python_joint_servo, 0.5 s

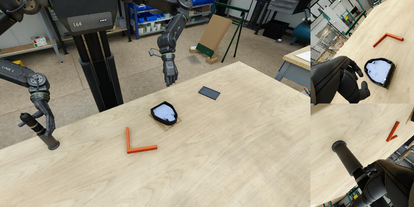R joints -7 70 -46 125 -33 -58 -2, 401 -359 133, 65 -72 -24, 57 67 -48, 81, tips 12 -11 103, 18 86 105, 4 89 105, -11 90 103, -24 88 85. L joints 35 70 -66 124 32 -48 48, 430 232 151, 1 0 -100, -94 33 -1, 5, tips 15 -27 90, 15 -52 92, 6 -37 62, -8 -34 55, -18 -33 50. Torso joints 805. Base. Camera 943 -116 617, -63 34 -70, 49 87 -1
right.servo_j([-0.127, 1.218, -0.798, 2.175, -0.570, -1.011, -0.040])
right.gripper.move(0.081)
right.move_thumb(0.012, -0.011, 0.103)
right.move_index(0.018, 0.086, 0.105)
right.move_middle(0.004, 0.089, 0.105)
right.move_ring(-0.011, 0.090, 0.103)
right.move_little(-0.024, 0.088, 0.085)
left.servo_j([0.612, 1.221, -1.144, 2.173, 0.557, -0.838, 0.834])
left.gripper.move(0.005)
left.move_thumb(0.015, -0.027, 0.090)
left.move_index(0.015, -0.052, 0.092)
left.move_middle(0.006, -0.037, 0.062)
left.move_ring(-0.008, -0.034, 0.055)
left.move_little(-0.018, -0.033, 0.050)
torso.move(0.805)
base.move(0.000, 0.000, 0.000)

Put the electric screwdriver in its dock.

right.servo_j([-0.226, 1.204, -0.844, 2.379, -0.666, -1.215, -0.087])
right.move_index(0.018, 0.089, 0.104)
right.move_middle(0.003, 0.090, 0.105)
right.move_ring(-0.011, 0.091, 0.102)
right.move_little(-0.024, 0.088, 0.086)
left.servo_j([0.612, 1.220, -1.144, 2.172, 0.557, -0.839, 0.833])
left.gripper.move(0.006)
left.move_thumb(0.015, -0.026, 0.091)
left.move_little(-0.018, -0.033, 0.049)
